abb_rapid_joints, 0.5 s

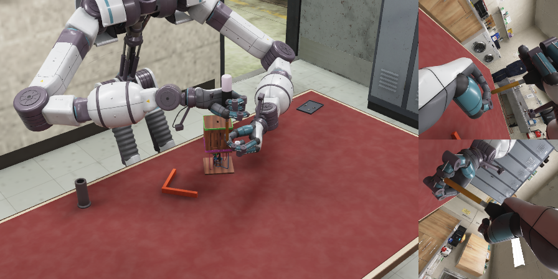R joints 74 55 -58 114 50 -10 -70, 795 -102 377, 98 20 -2, -20 98 -1, 0, tips 47 75 129, 29 48 84, 8 48 83. L joints 71 35 -70 94 140 -14 13, 717 -120 223, -25 -97 1, -96 25 16, 0, tips 24 -50 133, 28 -65 136, 9 -55 83. Torso joints 483. Base. Camera 1909 -1137 1180, -67 53 -51, 63 78 -2
T_ROB_R: MoveAbsJ [73.8,54.8,-57.6,114.4,49.9,-9.6,-69.7], vmax, fine, tool0;
T_ROB_R: g_MoveTo 0.0;
T_ROB_R: Set_thumb [47.4,75.2,128.7];
T_ROB_R: Set_index [29.2,48.5,83.6];
T_ROB_R: Set_middle [7.8,47.5,83.0];
T_ROB_L: MoveAbsJ [71.1,35.4,-70.0,94.0,140.1,-14.0,13.3], vmax, fine, tool0;
T_ROB_L: g_MoveTo 0.0;
T_ROB_L: Set_thumb [24.3,-50.0,133.1];
T_ROB_L: Set_index [27.7,-65.3,135.7];
T_ROB_L: Set_middle [9.1,-55.1,83.3];
Set_torso [483.2];
Set_base [0.0,0.0,0.0];

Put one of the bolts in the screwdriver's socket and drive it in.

T_ROB_R: MoveAbsJ [74.6,55.0,-57.4,114.9,50.4,-10.7,-69.2], vmax, fine, tool0;
T_ROB_R: Set_thumb [46.1,79.2,126.5];
T_ROB_R: Set_index [29.7,54.4,72.5];
T_ROB_R: Set_middle [8.2,55.5,73.0];
T_ROB_L: MoveAbsJ [71.1,35.4,-70.0,94.1,140.1,-13.9,13.3], vmax, fine, tool0;
T_ROB_L: Set_thumb [25.3,-52.0,132.1];
T_ROB_L: Set_index [28.0,-63.2,134.6];
T_ROB_L: Set_middle [9.1,-54.1,85.1];
Set_base [0.0,-0.2,0.0];
